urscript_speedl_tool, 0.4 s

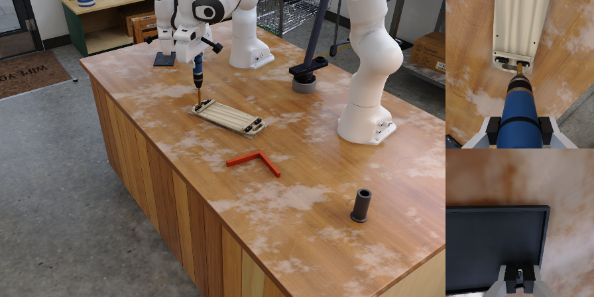R -282 899 1989, 0 99 10, 0 -10 99, 7. L -109 700 1457, 4 100 -2, -46 0 -89, 36. Camera 917, -1 60 80, 100 2 0

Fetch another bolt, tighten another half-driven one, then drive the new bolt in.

speedl(in_tool([0.001, -0.007, -0.001, 0.00, 0.00, 0.00]), a=5) # right
rq_move(224) # right
speedl(in_tool([0.000, 0.000, 0.000, 0.00, 0.00, 0.00]), a=5) # left
rq_move(255) # left
